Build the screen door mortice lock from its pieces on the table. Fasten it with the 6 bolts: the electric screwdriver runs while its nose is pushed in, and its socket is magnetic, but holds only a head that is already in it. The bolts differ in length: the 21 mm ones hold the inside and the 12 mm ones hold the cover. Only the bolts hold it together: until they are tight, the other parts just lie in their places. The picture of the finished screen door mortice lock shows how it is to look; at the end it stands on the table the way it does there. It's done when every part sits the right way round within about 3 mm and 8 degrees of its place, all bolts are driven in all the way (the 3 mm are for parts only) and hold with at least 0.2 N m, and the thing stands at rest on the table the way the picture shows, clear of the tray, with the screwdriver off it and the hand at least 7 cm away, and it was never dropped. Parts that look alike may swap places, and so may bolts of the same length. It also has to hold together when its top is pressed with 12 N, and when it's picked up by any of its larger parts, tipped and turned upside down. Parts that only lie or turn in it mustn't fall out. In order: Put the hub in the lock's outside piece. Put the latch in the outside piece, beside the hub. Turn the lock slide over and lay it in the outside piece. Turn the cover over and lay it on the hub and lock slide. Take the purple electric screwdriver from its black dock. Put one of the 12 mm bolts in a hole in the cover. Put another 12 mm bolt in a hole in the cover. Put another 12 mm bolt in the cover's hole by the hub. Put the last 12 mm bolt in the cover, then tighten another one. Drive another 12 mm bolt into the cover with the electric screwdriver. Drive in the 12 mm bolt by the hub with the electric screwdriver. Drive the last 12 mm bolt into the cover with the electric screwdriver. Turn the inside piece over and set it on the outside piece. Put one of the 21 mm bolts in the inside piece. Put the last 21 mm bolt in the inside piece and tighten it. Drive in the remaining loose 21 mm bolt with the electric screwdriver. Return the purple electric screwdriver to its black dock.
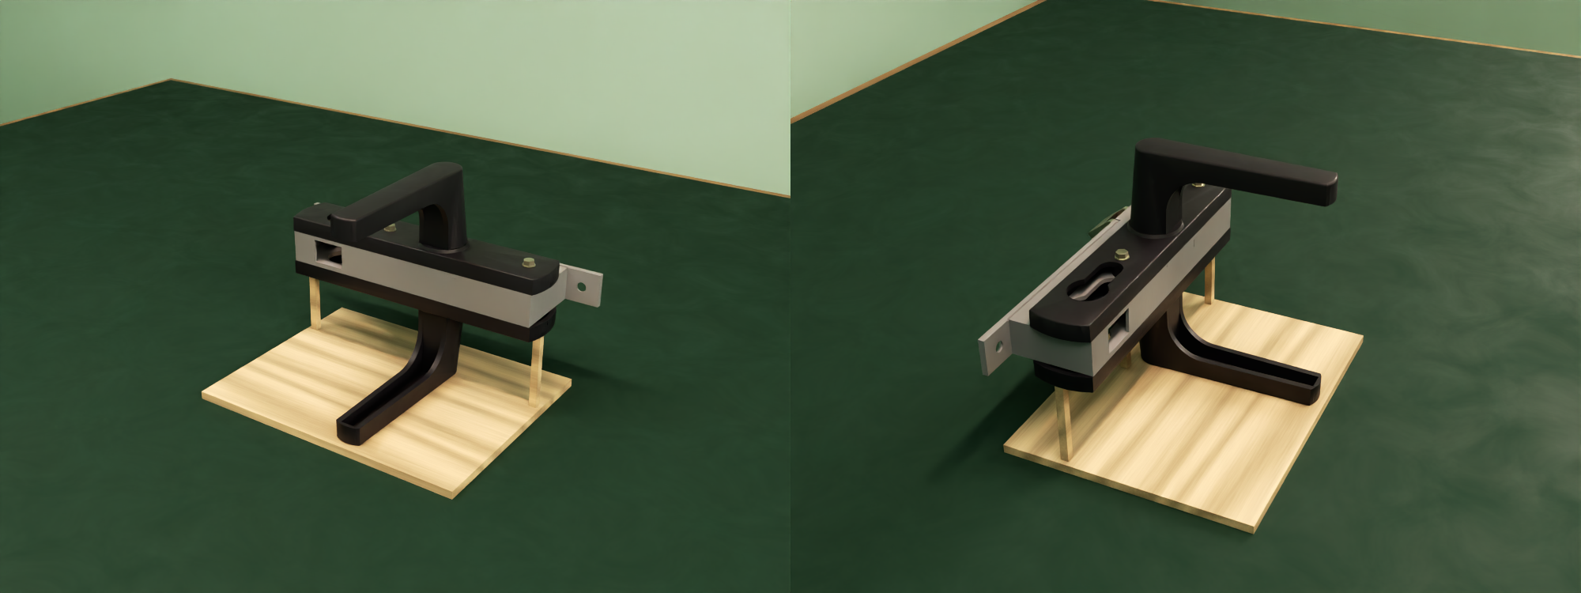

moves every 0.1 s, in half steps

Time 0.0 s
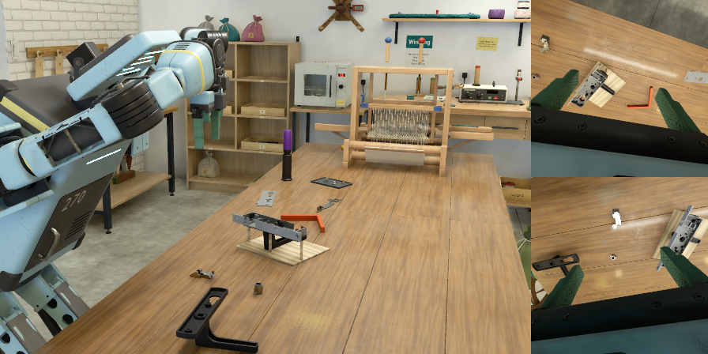C514 R466575618500600500523500597110e436545552 L463572695500600500524500597110e415534753

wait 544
R500498500 L500498500
R500486500e504500502 L500488500
R498470501 L498472501e502480503
R498456501499500498500e502478508 L497456499499500498500e502466503
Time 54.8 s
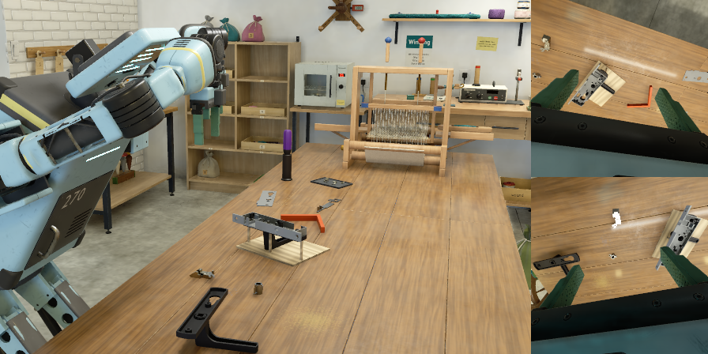C514 R466572618500600500523500597110e436544552 L463568695500600500524500597110e415531753

R498448501e502468508 L498446501e497450502
R498438501e497454507 L498438501e493434500
R497432499499500498500e492442507 L497434499e493426500
R497432499e490436506 L497432499501500497500e492418502
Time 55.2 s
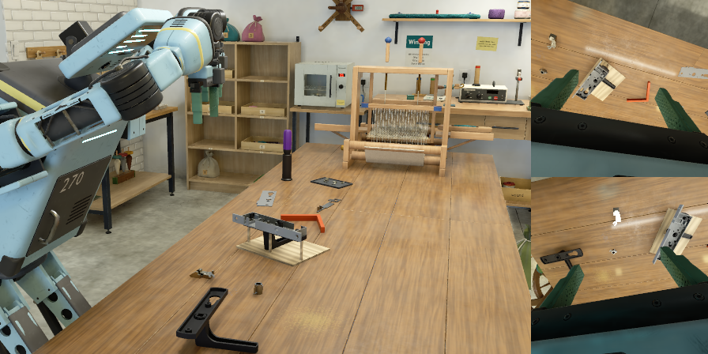C514 R466559618501600500523500597110e435534554 L462555695500600500523500597110e414520752

R500436500e487438505 L498436501e494416506
R500446500e487446505 L501446502e497418507
R503460501e489458504 L503460501498500501500e502426508
R504476500501500502500 L503474498499500503500e508442509
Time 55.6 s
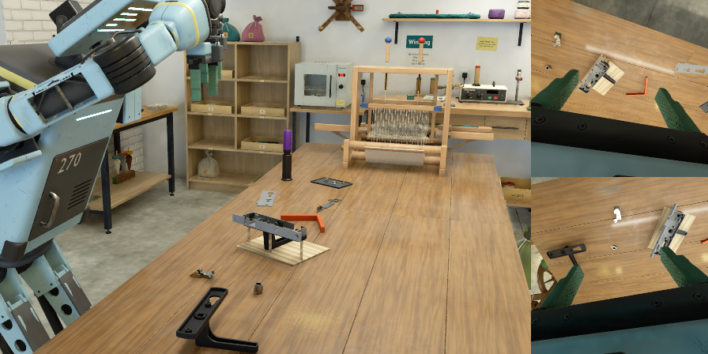C514 R465546618502600499523500597110e432523556 L462543695501600500524500597110e411506750

R506494499502500503500e498494504 L506492499e513462511
R503506498 L504504500501500502500
R503508501 L503506501
hold
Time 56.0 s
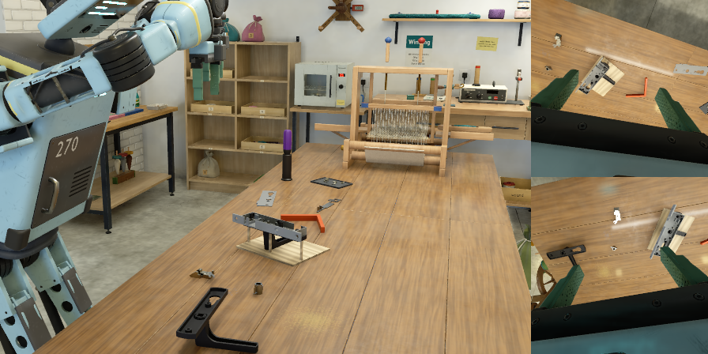C514 R467547618500600500523500597110e432523556 L463543695499600501523500597110e413501751

hold
hold
hold
hold
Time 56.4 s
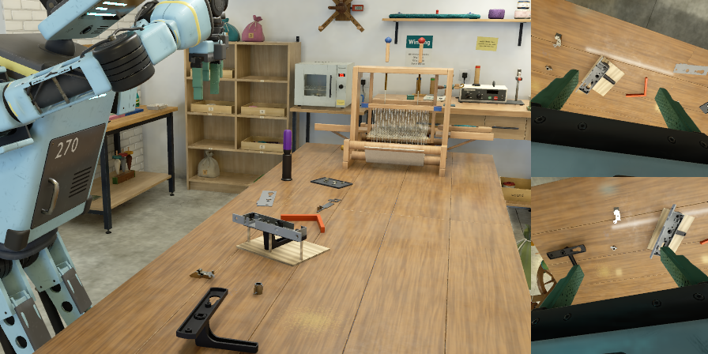C514 R466546618500600500523500597110e432522556 L463543695500600500524500597110e412501751

hold
hold
hold
hold
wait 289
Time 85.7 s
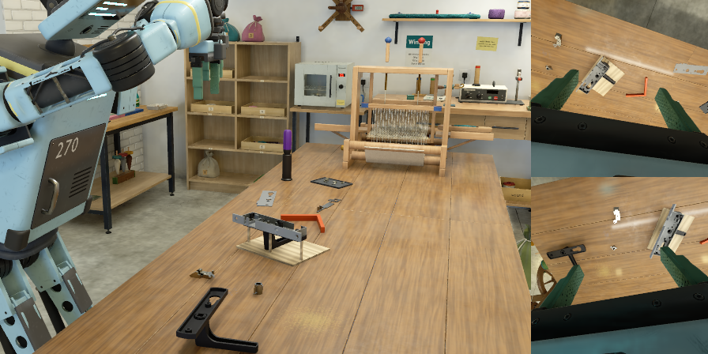C514 R466546618500600500523500597110e432522556 L463542695500600500524500597110e412501751

B500502500
B501507500
B501513500
B502518500
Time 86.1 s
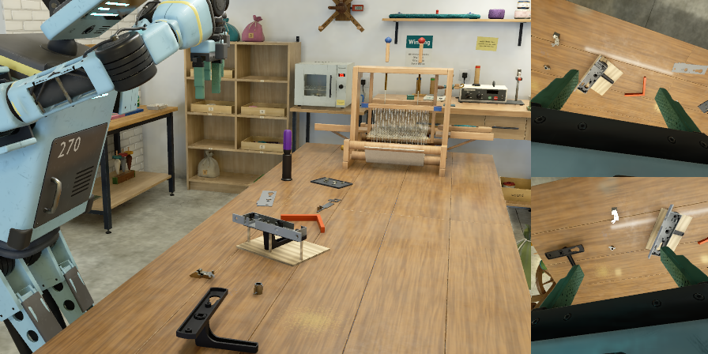C514 R467546621500600501523499597110e433522559 L464542698500600500524500597110e413501754

B502523500
B503527500
B503530500
B503533500
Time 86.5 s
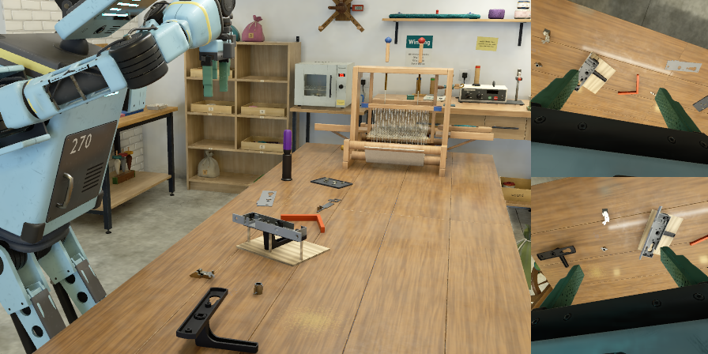C514 R471546633500600500523500597110e436522569 L468542710500600500524500597110e417501764

B503535500
B503536500
B503537500
B504536500
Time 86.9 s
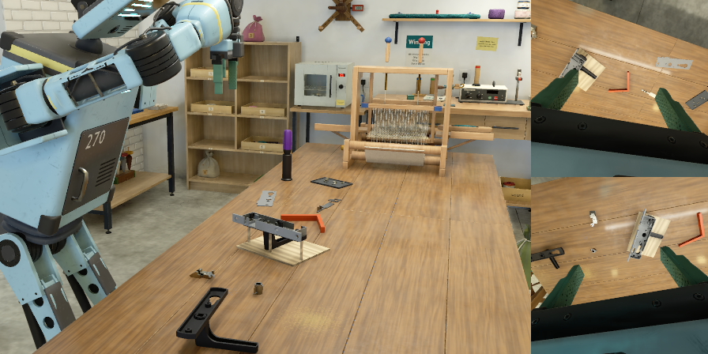C514 R476546648500600500523500597110e441522584 L473542725500600500524500597110e422501779

B504535500
B503533500
B503530500
B502526500
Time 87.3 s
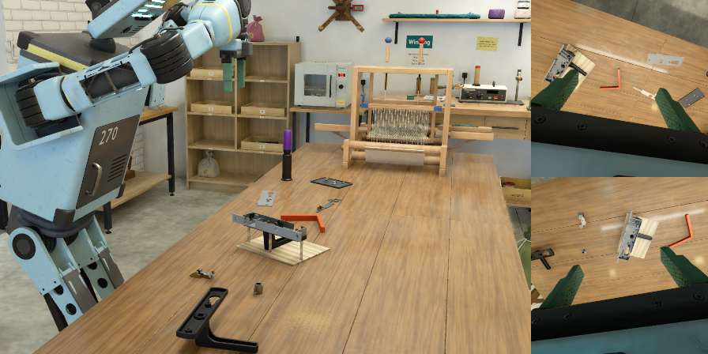C514 R481546662500600500523500597110e446522598 L478543738500600500524500597110e427501793

B502522500
B502517500
B501512500
B500507500
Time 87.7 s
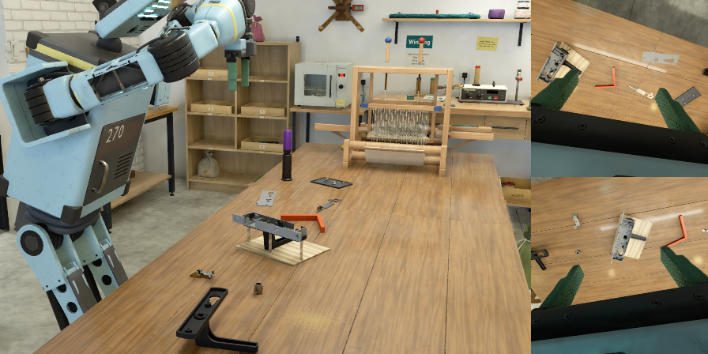C514 R484546668500600500523500597110e449522605 L480543745499600500524500597110e429501800

hold
hold
hold
hold
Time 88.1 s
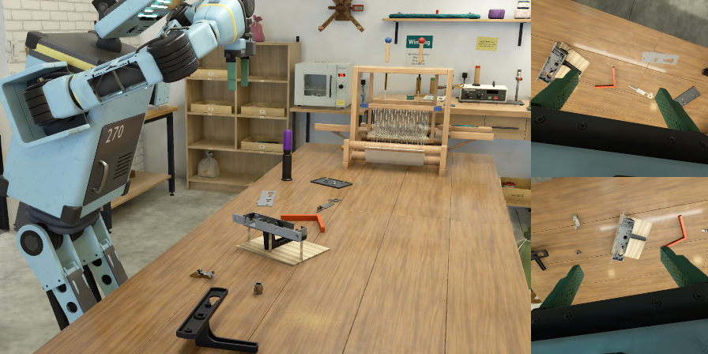C514 R483546668500600500523500597110e449522606 L480542744500600500524500597110e429501801

hold
hold
hold
hold
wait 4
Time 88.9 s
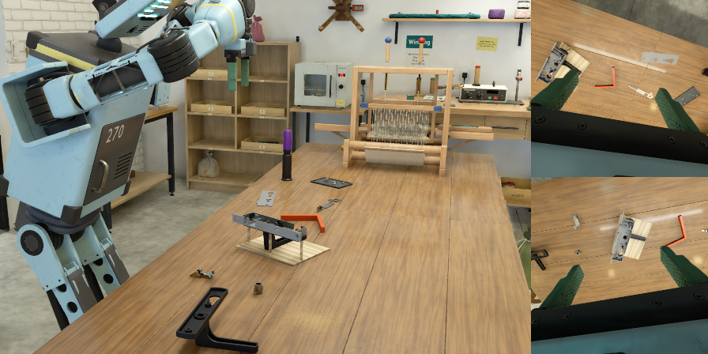C514 R483546668500600500523500597110e449522606 L480542745500600500524500597110e429501801

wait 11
R500500500500500500460
R501508495502506499460e497496488
R502520485502514496460e493492472
R504536472503526493460e486490453
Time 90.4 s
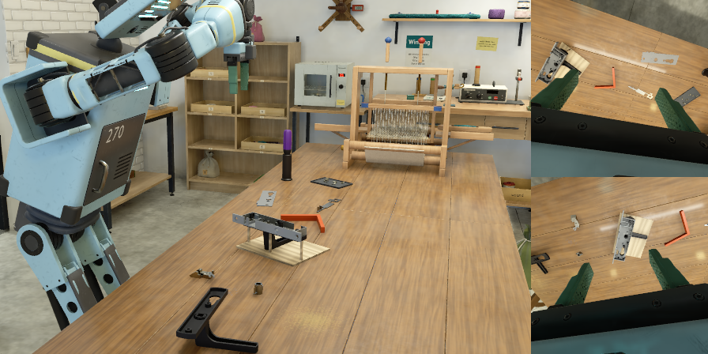C514 R484549666502600501530498595073e448522603 L480542745500600500524500597110e429501801

R505548462505538492474e482492439 Le498498501
R507570449508548493500
R508578439508556490500
R509576437512560488500
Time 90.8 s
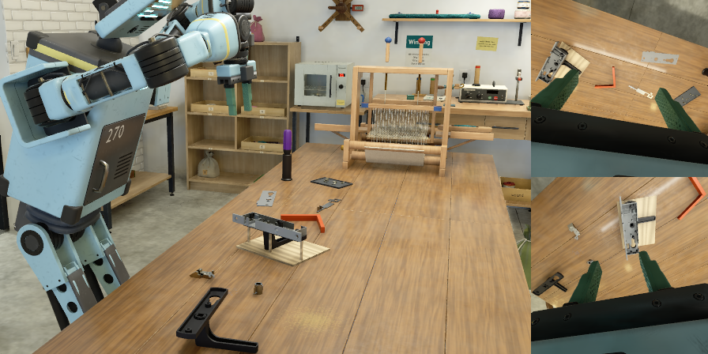C514 R485564655510599504563490577055e445524588 L480542745500600500524500597110e429501801

R508584435513562490500
R508584435515562491500
R509580437515560491500
R509582437515560491500
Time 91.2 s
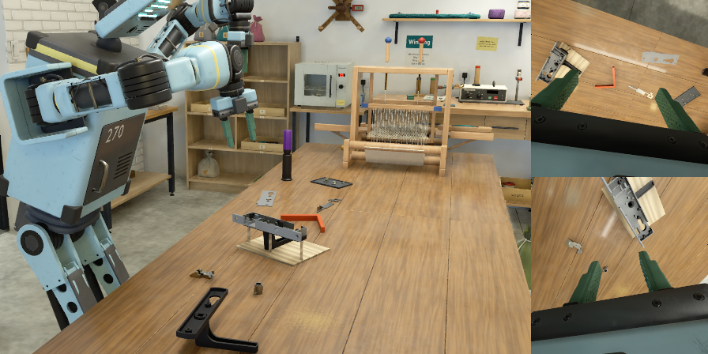C514 R487582641520598508589478540055e439535571 L480542745500600500524500597110e429501801

R510580438518560491500
R509582437521560492500
R509582437522560494500
R509582437524558493500
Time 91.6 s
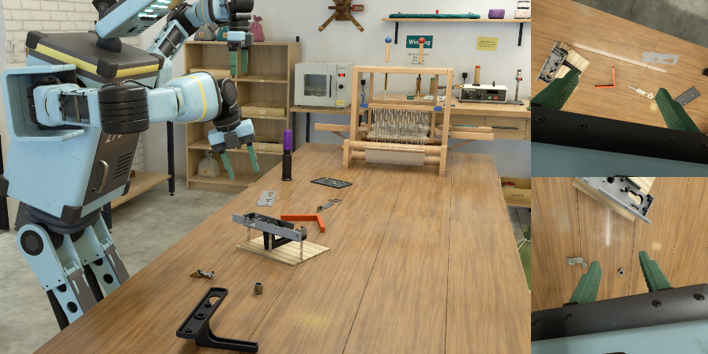C514 R489599627530595512595470494055e430546558 L480542745500600500524500597110e429501801

R509580437524558493500
R508580435526558494500
R509580437527556495500
R509580437530556496500
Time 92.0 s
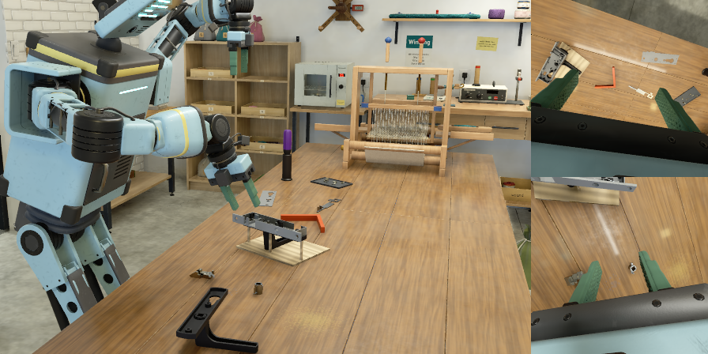C514 R491617613540590516582473449055e418559549 L480542745500600500524500597110e429501801

R510580436530556496500
R509580437533554497500
R509578437533552497500
R507572442530548496500
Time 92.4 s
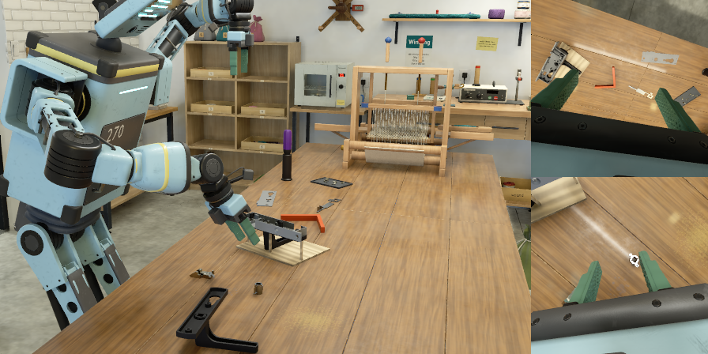C514 R493634600549585519554488416055e407569544 L480542745500600500524500597110e429501801

R506560452526540496500
R505544465520528498500
R503528477513518499500
R502516487507510500500
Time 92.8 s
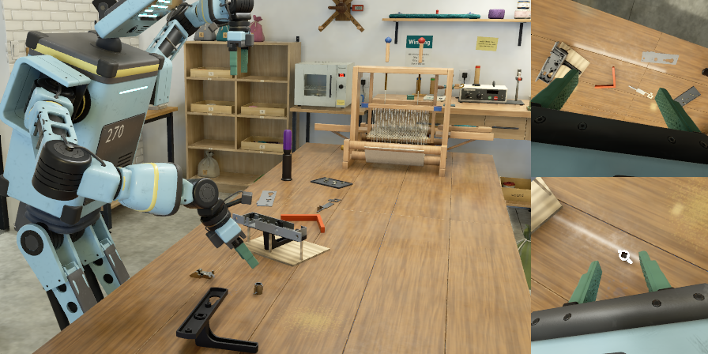C514 R494642593554582520536499407055e401575543 L480542745500600500524500597110e429501801

R500508493503506501500e502498499
R501504497
hold
hold
hold
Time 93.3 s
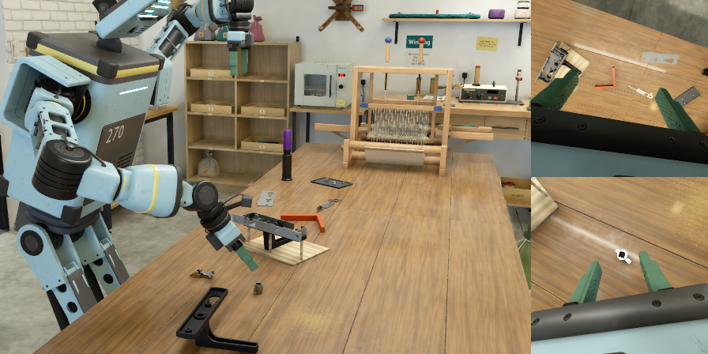C514 R494643592554582520535500406055e401574543 L480542745500600500524500597110e429501801

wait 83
R500502500500500500476
R503510501
R505520501500498500500
R508532502
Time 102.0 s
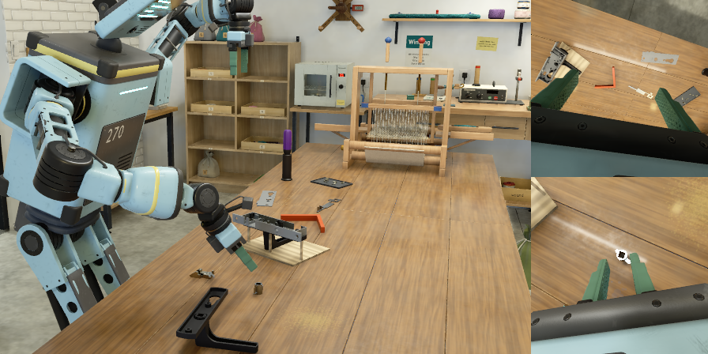C514 R494645592554582520535500406031e402575544 L480542745500600500524500597110e429501801

R511540503500498500500
R514544503500498500500
R515540505
R513532506
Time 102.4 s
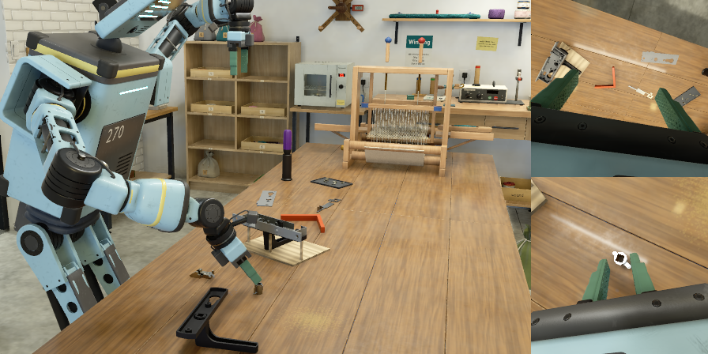C514 R497653593553582521537500407031e405580547 L480542745500600500524500597110e429501801

R512522504
R508514502
R505508501
R503504501
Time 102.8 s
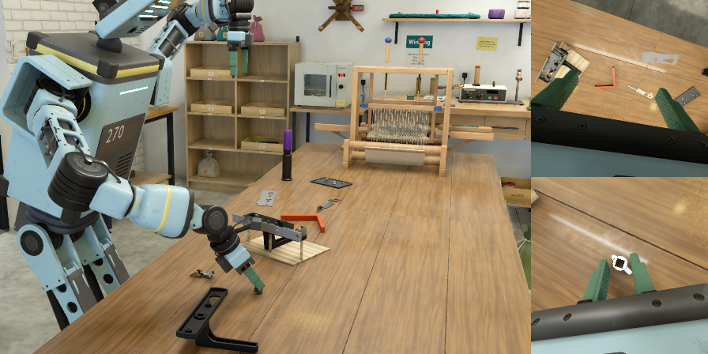C514 R499658594553582521537500407031e407582549 L480542745500600500524500597110e429501801

hold
hold
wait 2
R500500500500498500500
hold
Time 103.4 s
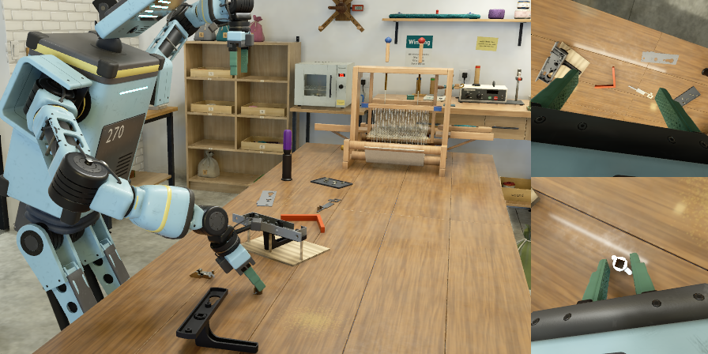C514 R499658594553582521537500407031e407582549 L480542745500600500524500597110e429501801

hold
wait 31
R500498500
R500498500502500499470
hold
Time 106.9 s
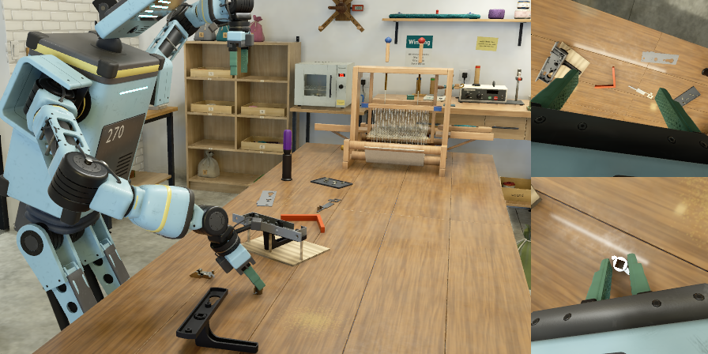C514 R499658594554581522537500407019e407582549 L480542745500600500524500597110e429501801

hold
hold
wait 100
R500498500
R502494499
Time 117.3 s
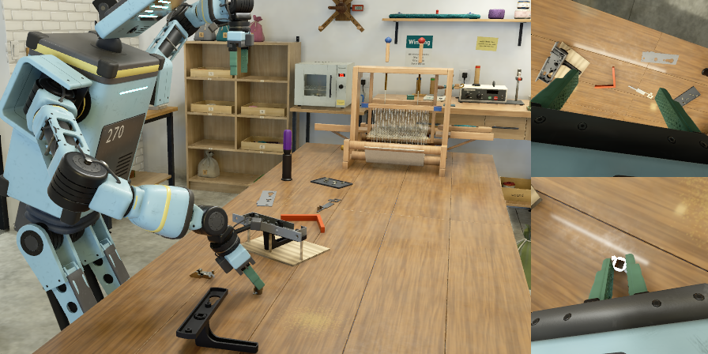C514 R499658594554582522537501407019e407582549 L480542745500600500524500597110e429501801

R503484501
R501470506499498498500e503480493
R501458513498494501500
R504446530497488502500
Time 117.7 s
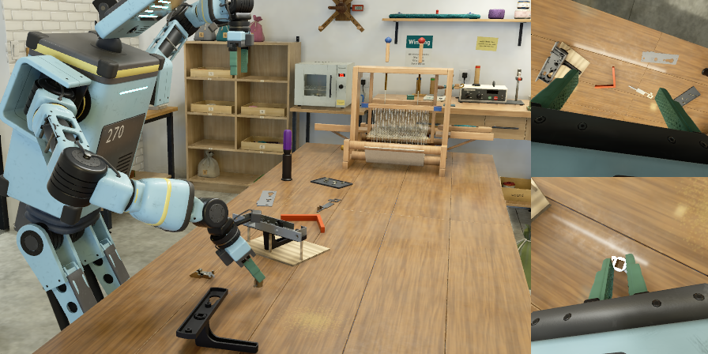C514 R499652595553582522539500408019e408578548 L480542745500600500524500597110e429501801

R504444549498480504500
R504446570498472504500
R505452583498466504500
R505460595498462504500
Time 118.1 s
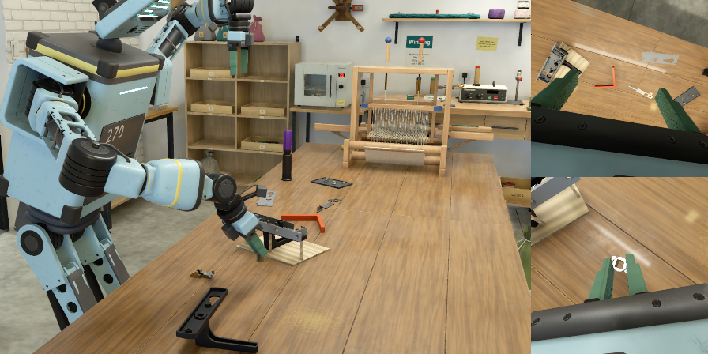C514 R500640609546583530556499417019e414574550 L480542745500600500524500597110e429501801

R506464599498460504500
R507468601499458503500
R508472603499458503500e559488549
R509476604501458502500
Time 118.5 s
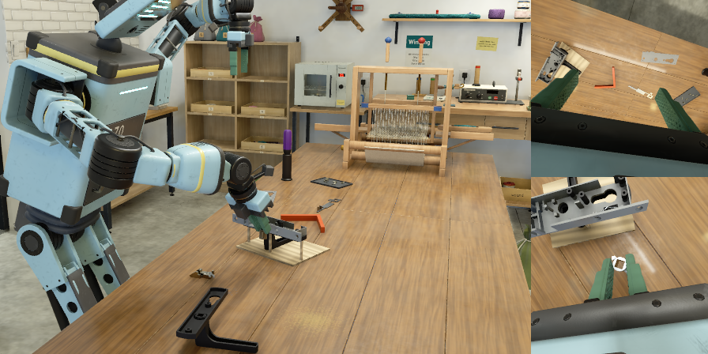C514 R502633631533585541578500438019e426572558 L480542745500600500524500597110e429501801

R509482604503458501500
R509490604504456500500
R508492600505458497500
R507494589505464497500
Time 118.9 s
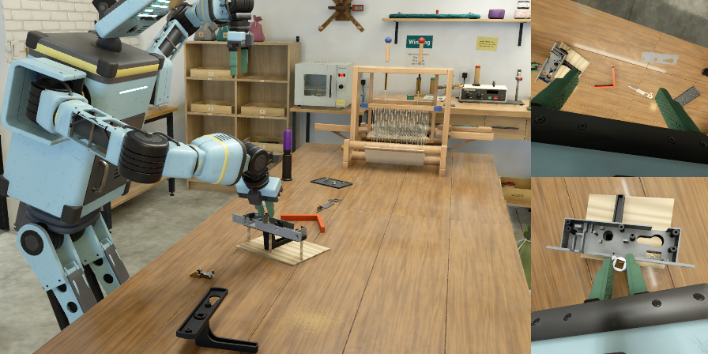C514 R504631653518584552594501466019e437574572 L480542745500600500524500597110e429501801

R505498574505470497500
R502500550505480497500
R501502530503488498500
R501502513
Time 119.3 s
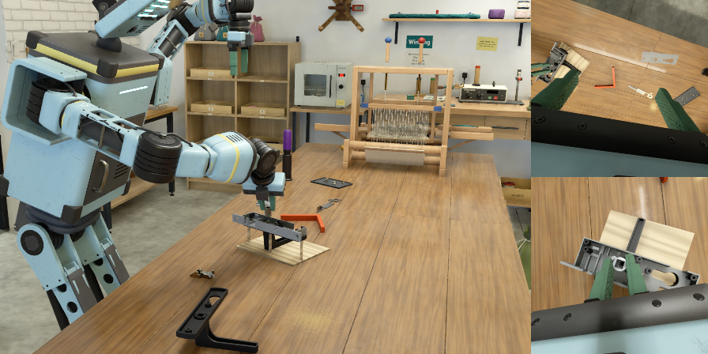C514 R504630665511582557598500482019e442576581 L480542745500600500524500597110e429501801

R500500507500496500500
hold
hold
hold
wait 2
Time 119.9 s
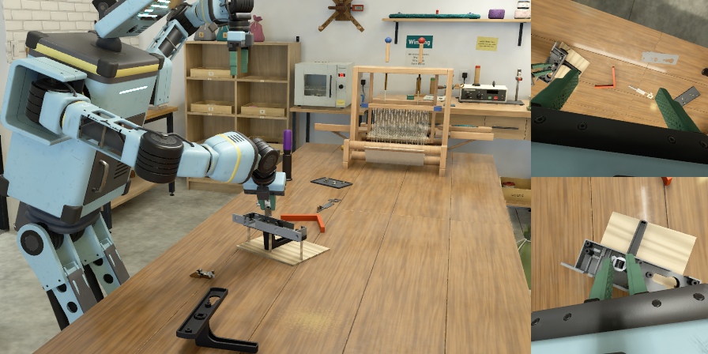C514 R504630666510582557599500484019e443576582 L480542745500600500524500597110e429501801

hold
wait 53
R500506500499498498500
R500510500497496495500
R501518502497494490500
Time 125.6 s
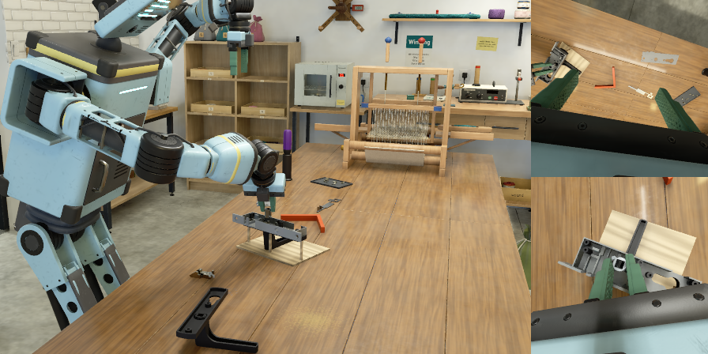C514 R504632666511582556599497486019e442577583 L480542745500600500524500597110e429501801

R501522502496492489500
R499522503496492489500
R500520500495494487500
R498516501497496490500
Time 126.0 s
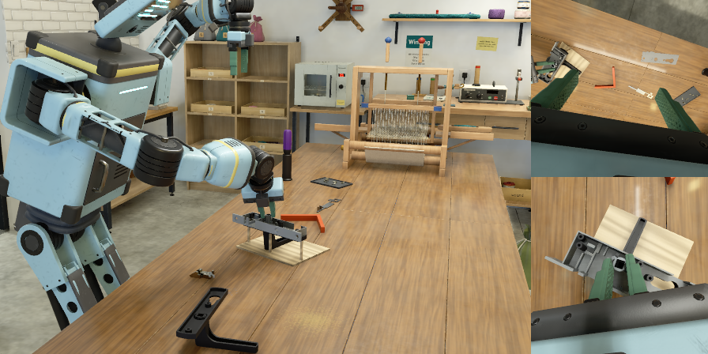C514 R504637666515583554599488491019e442578583 L480542745500600500524500597110e429501801

R500510500499498494500
hold
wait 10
R500502500
R500504500
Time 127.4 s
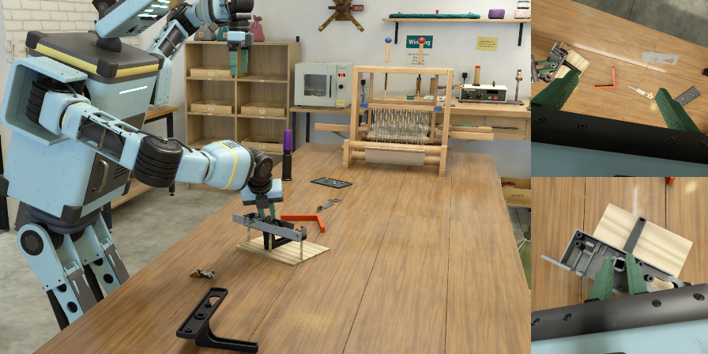C514 R504638666516583554599486492019e442579583 L480542745500600500524500597110e429501801

hold
R500502500
R499502498
R497504499
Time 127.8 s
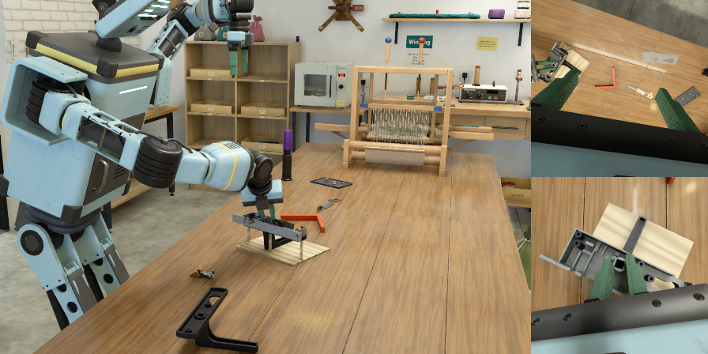C514 R504638666517583554599486492019e442579583 L480542745500600500524500597110e429501801

R498504501
hold
R501502502
hold
R500502500
hold
R499500498
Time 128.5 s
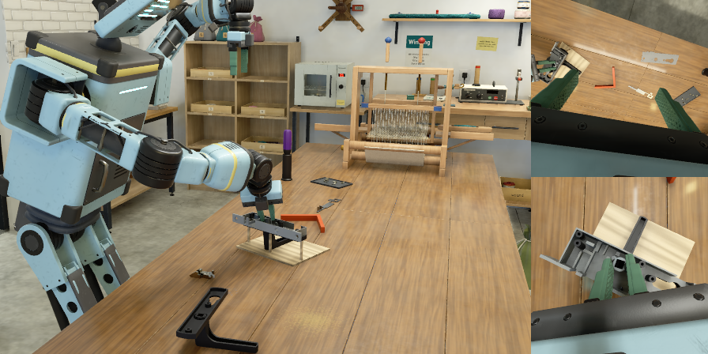C514 R504639666516583554599486492019e442579583 L480542745500600500524500597110e429501801

R497502499
hold
R498502501499500503500
hold
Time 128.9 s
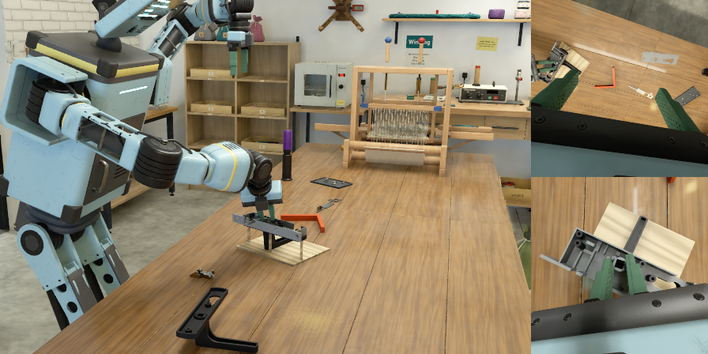C514 R504639666516583554599486491019e441579583 L480542745500600500524500597110e429501801

R498502501501502506500
R498502501501504509500
R500502500502504511500
R500500500502504511500
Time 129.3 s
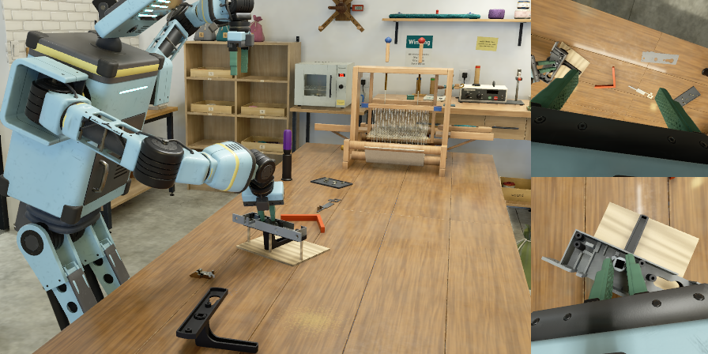C514 R504639666513583555599492489019e442580584 L480543745500600500524500597110e429501801

R502500499501504509500
R502502499501506509500
R502502499502508508500
R502500499500510504500
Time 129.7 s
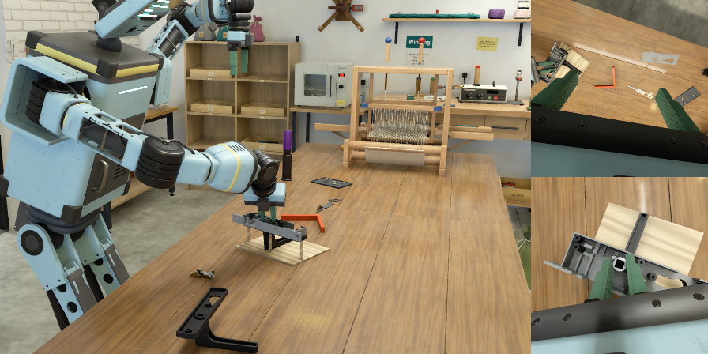C514 R505639666510583555599498484019e442580585 L480542745500600500524500597110e429501801

R501500502500512500500
R501502502500512500500
R500502500500510500500
R500502500500510500500
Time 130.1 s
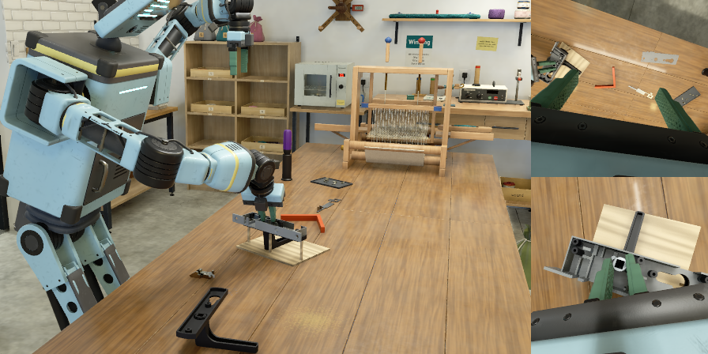C514 R505639666515583554597498476019e442580584 L480542745500600500524500597110e429501801

R500502500500510500500
hold
hold
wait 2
Re485542506
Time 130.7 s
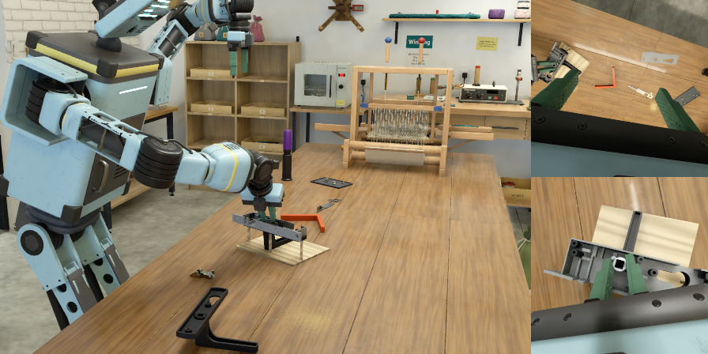C514 R505639666517583554596498473019e442579583 L480542745500600500524500597110e429501801

hold
hold
hold
R500502500500500500515
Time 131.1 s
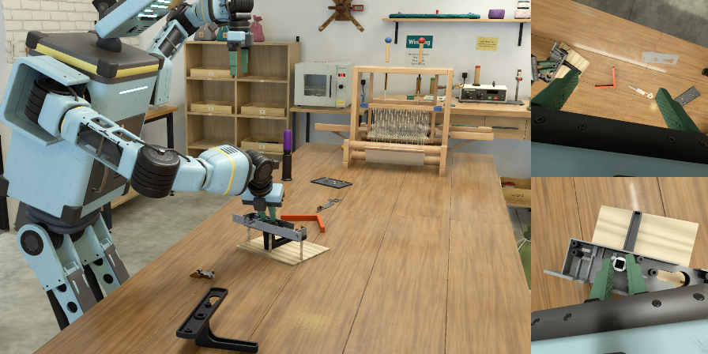C514 R505639666517583553596498472019e440585584 L480542745500600500524500597110e429501801

R500502500500500500507
hold
R501498502
hold
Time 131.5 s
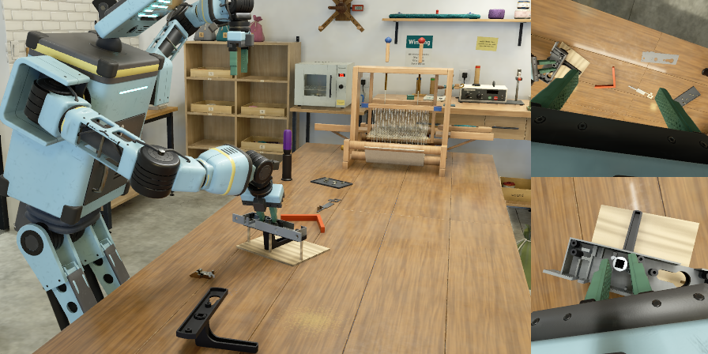C514 R505639666517583553596498472026e440585584 L480542745500600500524500597110e429501801

hold
hold
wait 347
R500496500
R500490500
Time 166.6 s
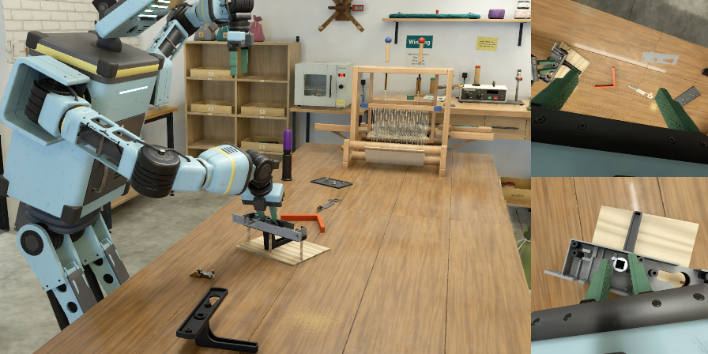C514 R505639666517583553596498472026e440585584 L480542745500600500524500597110e429501801

R499478498498502501500
R495466496499504503500
R488460488497510507500
R479460480496518512534
